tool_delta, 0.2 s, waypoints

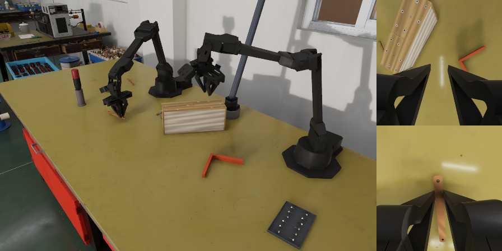R -329 632 1185, 4 100 -4, -60 -1 -80, 12. L 73 400 940, 4 97 24, 59 17 -79, 26. Camera 664, 0 50 86, 100 -1 0

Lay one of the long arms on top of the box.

R542486449498527470496 L500482503539521530499
